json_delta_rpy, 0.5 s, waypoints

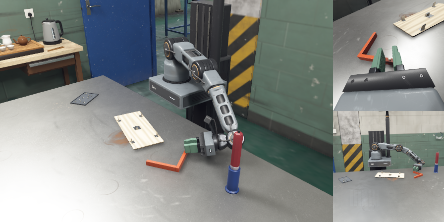R 350 464 805, 79 -59 -16, -60 -80 0, 21. Base. Camera 964 1217 1477, -50 -73 -47, -82 57 -2

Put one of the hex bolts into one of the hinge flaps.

{"arm": {"position": {"x": 6.7, "y": -5.0, "z": 2.9}, "rotation": {"roll": 20.9, "pitch": 25.5, "yaw": -1.8}}}
